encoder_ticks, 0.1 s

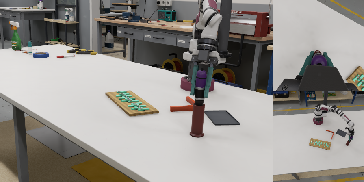R joints -41 54 55 -24 59 4, 488 384 911, 33 15 -93, 42 -91 1, 32. Camera 1346 1030 1213, -64 -71 -27, -75 66 2
1586,2667,2669,1779,2723,2090,32

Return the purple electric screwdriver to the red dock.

1587,2669,2666,1779,2726,2088,26
